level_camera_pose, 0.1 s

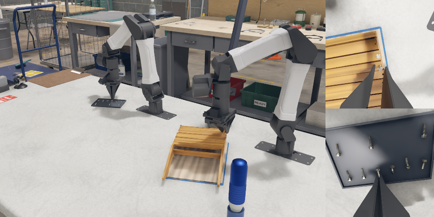R -260 602 1598, 1 100 -1, -99 1 15, 1. L 212 538 1095, 1 100 1, 81 -1 -59, 16. Camera 618, -1 38 92, 100 2 0
R435650650501600499401501515001 L553634524501600501581499441016

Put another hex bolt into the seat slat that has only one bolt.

R434648648501600498401501513000 L553634524501600501581500441016
